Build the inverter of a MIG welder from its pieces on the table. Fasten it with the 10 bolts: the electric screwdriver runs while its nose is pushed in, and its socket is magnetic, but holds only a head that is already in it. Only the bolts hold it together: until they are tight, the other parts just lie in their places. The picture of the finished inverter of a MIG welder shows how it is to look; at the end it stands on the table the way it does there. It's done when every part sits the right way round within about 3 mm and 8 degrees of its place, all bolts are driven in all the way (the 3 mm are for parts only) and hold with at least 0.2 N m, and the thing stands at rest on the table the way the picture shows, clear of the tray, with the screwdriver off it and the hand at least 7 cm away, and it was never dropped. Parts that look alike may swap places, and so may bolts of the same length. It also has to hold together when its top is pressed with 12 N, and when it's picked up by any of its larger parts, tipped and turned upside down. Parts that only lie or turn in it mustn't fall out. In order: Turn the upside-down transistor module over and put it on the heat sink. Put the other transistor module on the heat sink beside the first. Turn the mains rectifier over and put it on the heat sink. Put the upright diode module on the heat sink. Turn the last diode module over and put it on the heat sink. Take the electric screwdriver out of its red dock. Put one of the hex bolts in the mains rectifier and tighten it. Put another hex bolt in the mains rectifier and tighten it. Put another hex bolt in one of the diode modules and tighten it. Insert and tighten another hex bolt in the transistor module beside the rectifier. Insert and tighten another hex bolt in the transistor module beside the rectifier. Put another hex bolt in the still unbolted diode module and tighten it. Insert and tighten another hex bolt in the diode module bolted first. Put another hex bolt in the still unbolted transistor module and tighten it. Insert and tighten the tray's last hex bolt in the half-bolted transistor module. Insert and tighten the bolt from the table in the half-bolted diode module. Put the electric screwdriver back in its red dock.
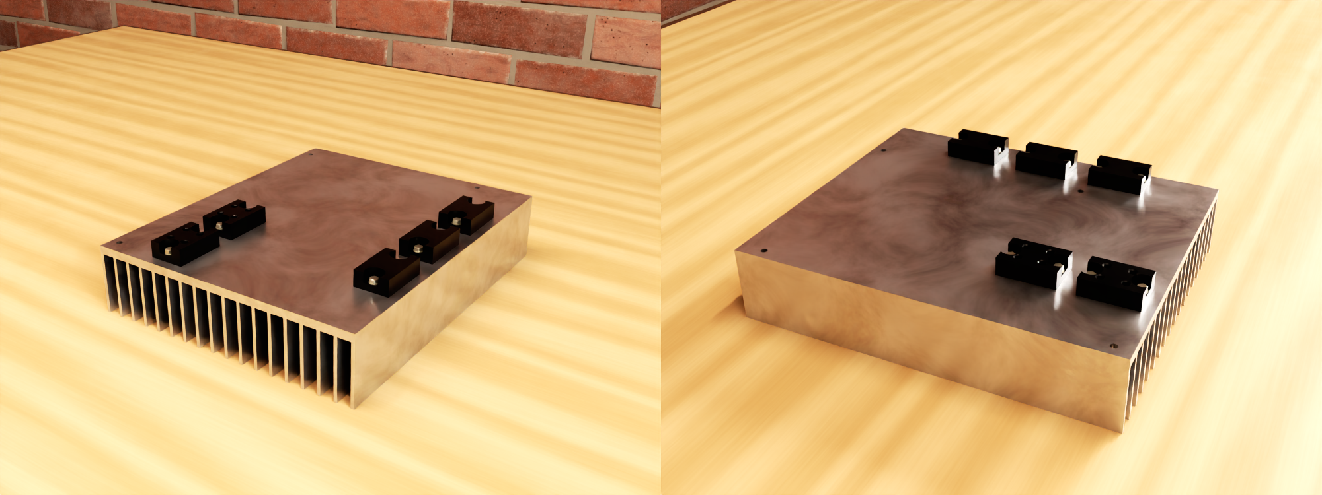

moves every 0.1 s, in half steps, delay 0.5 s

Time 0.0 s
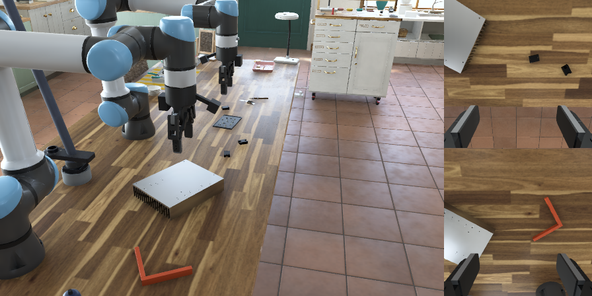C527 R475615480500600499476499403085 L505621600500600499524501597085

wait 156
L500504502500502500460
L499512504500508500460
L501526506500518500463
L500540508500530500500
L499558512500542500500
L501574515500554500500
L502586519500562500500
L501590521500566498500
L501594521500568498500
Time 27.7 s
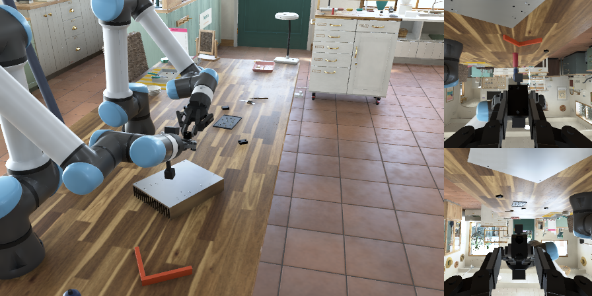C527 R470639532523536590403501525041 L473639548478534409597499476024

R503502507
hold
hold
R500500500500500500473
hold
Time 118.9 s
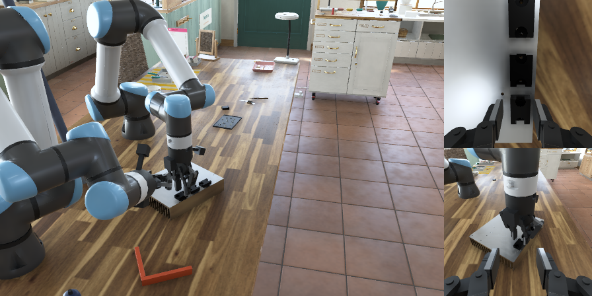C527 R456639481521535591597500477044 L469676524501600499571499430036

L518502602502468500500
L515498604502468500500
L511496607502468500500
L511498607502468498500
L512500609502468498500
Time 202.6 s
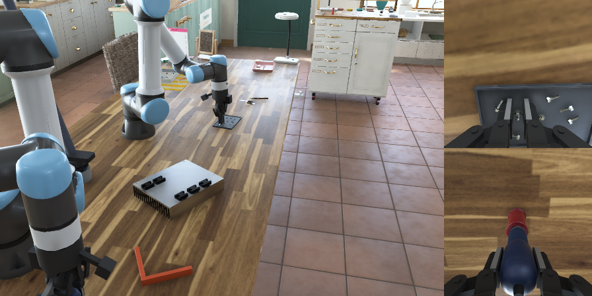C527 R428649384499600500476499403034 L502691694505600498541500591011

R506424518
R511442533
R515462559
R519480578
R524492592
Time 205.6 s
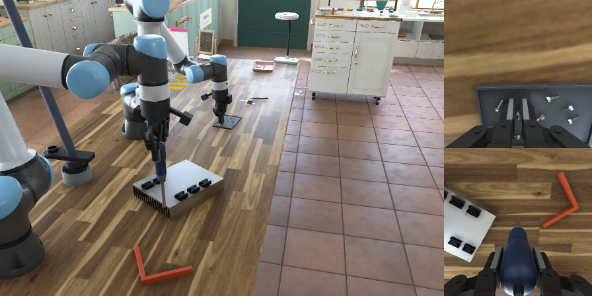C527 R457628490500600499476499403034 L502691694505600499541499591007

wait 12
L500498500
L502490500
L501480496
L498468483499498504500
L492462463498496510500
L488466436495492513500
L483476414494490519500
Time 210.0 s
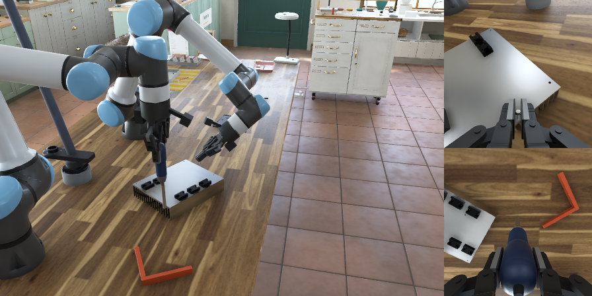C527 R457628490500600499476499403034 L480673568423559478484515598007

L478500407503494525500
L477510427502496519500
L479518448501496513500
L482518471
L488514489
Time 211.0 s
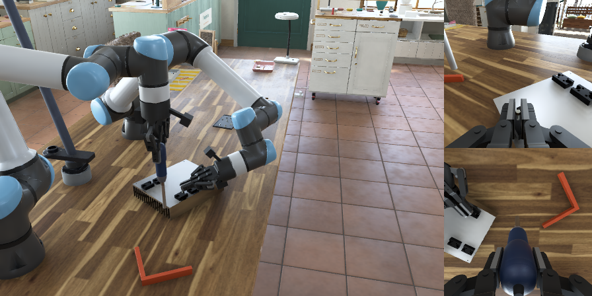C527 R457628490500600499476499403034 L470673521408528474473500596007

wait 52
L497500497
L489498493
L485502493
L489508493
L495512495
L497510497
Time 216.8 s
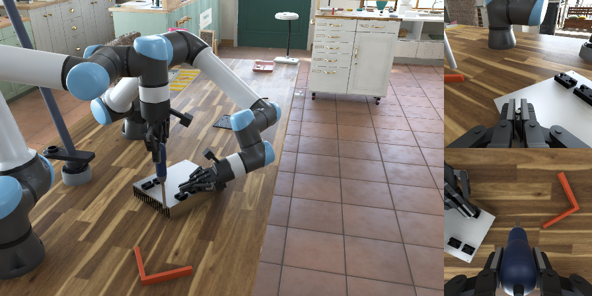C527 R457628490500600499476499403034 L469673521408527473472501596007

L500508500
L502506502
hold
L500504500
L498502498500500500500
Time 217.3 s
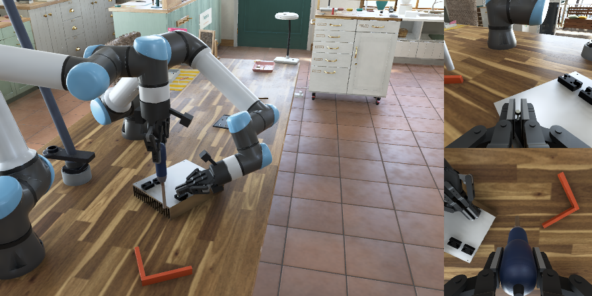C527 R457628490500600499476499403034 L466675519408527473472500596007

L496502499
L496502501
L497504503
L500504502
hold
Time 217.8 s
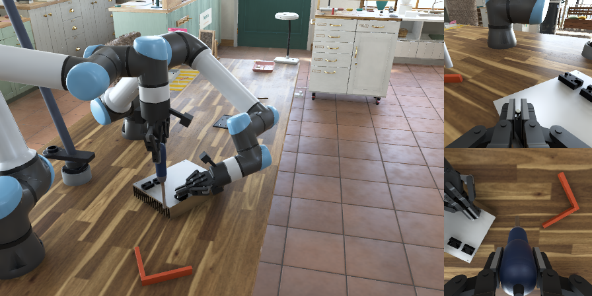C527 R457628490500600499476499403034 L466676519408527473472501596007

L502502498
hold
hold
hold
hold
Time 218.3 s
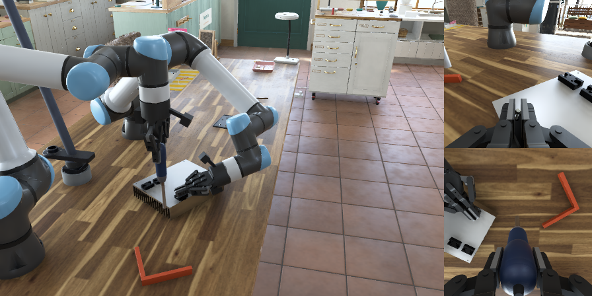C527 R457628490500600499476499403034 L466676519408527473472501596006

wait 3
L502502500
hold
L502502502
hold
L500502500
hold
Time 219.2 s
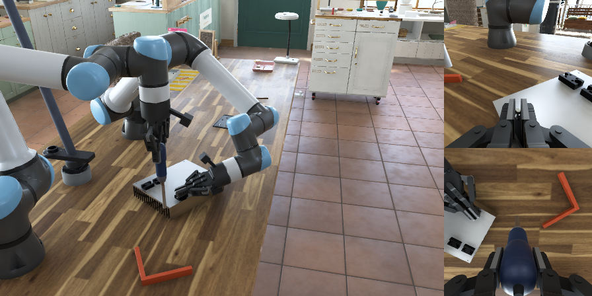C527 R457628490500600499476499403034 L466676519408527473472501596006

L498502498
L500500498
L500500498
hold
L500500500
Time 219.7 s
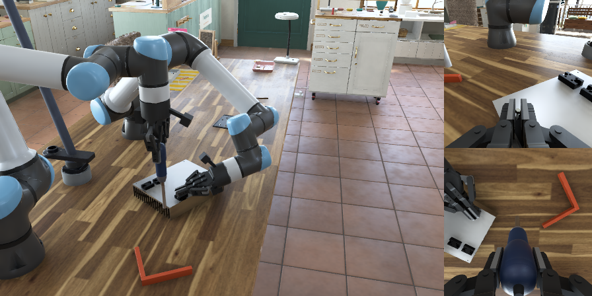C527 R457628490500600499476499403034 L466676519408527473472501596006

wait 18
R502500502 L500500502500500500504
R503500507
R505500515
R510502529
R514504546 L502498500
R519506562 L508494502
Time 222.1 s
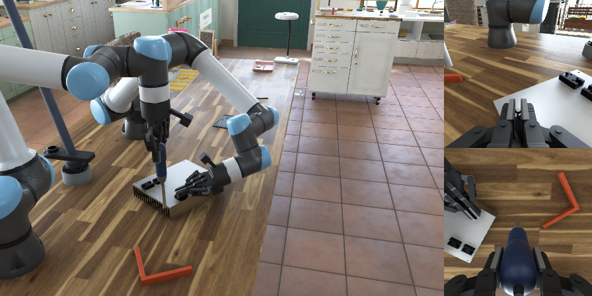C527 R457628490500600499476499403034 L466676519408527473472501596006

R523508573500500500500 L517490508498500498500
R524510573500500502500 L525486524497502495500
R522510566 L529486543494502490500
R518512555 L528490568491504484500
R514512540 L526498586488506479500
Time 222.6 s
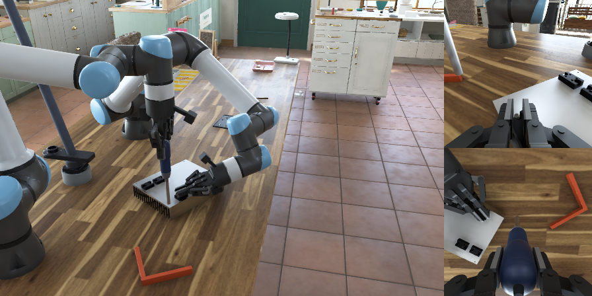C527 R460629498500600499476499403034 L466676519408527473472501596011

R507512522 L525502598485508474500
R502508509 L521504605486510472500
R500504502 L521504607486512470500
L520506603488512471500
L522504603488512471500
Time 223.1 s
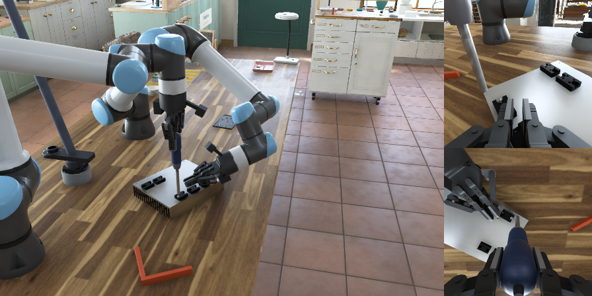C527 R466632516499600498476498403034 L473673531410534473474509596011

L522504603488514471500
L522506601488516471500
L521506599490516471500
L521506599490516471500
L523506599490518471500
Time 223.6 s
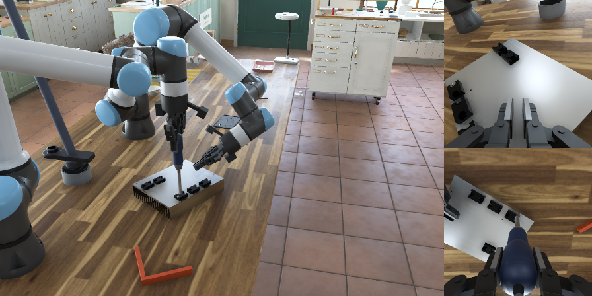C527 R466634518499600499476499403034 L479674559419552474487527595011

L522506603492518472500
L519506605494518472500
L520504603494520472500
L522504601494520472500
L524508602494520474500
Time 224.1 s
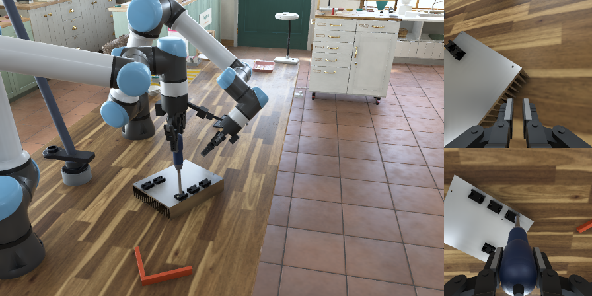C527 R466634518499600499476499403034 L485676587431569477508539592011

L524510604496520474500
L521508605498522473500
L521504605498522473500
L524500604498522473500
L528500605500522473500
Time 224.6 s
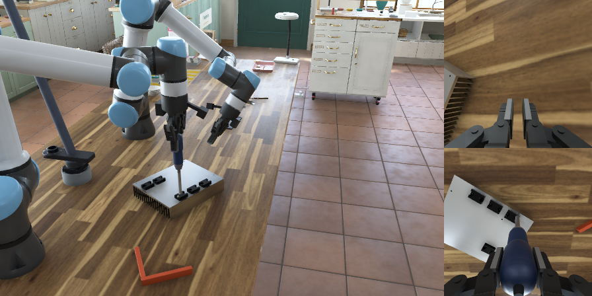C527 R466634518500600499476499403034 L491678615448583481533541585011

L530504603502522474500
L528506603501524476500
L524502602501524476500
L524498604504524474500
L524500604506522475500
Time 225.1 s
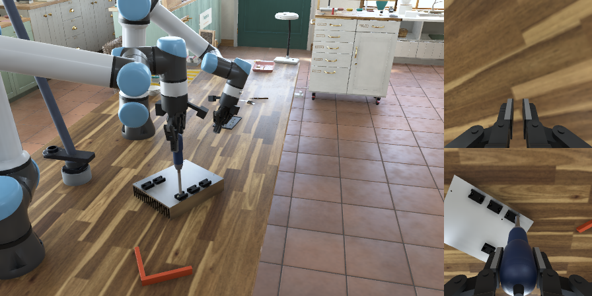C527 R466634518500600499476499403034 L498679644466593485558533574011

L526504602505522477500
L522508595505522479500
L516510584504520480500
L513510562505514485500
L511512541505510489500
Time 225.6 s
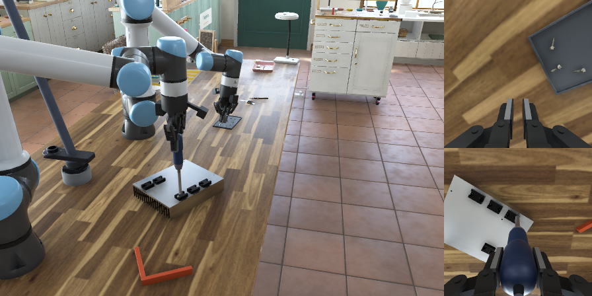C527 R466634518500600499476499403034 L505679672486599491578517560011

L509514523
L506514510
hold
hold
hold
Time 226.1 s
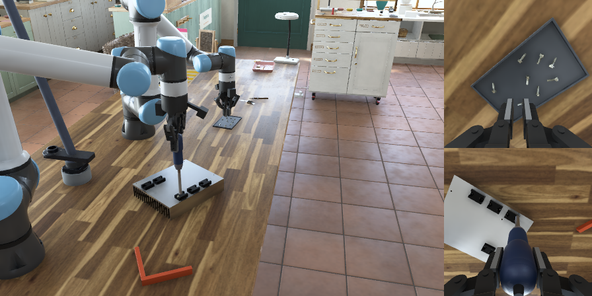C527 R466634518500600499476499403034 L509682694501600495589501546011

hold
hold
hold
hold
hold
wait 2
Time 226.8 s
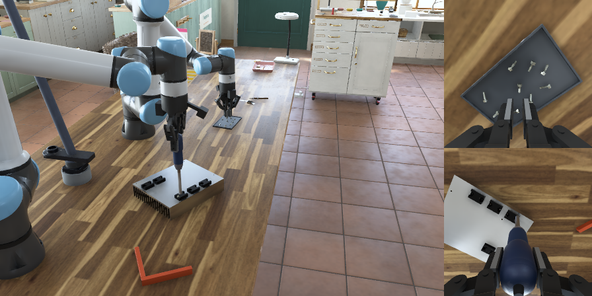C527 R466634518500600499476499403034 L510684696503600496589499545011

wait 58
R498500502 L499502504
R491502504 L495508511
R488504506 L493512515
R493506505 L493514515
R498508502 L493516515
R498508500 L493518513
R498506500 L496518509
R498504500 L499514504
L500512500
R500500502 L500508500
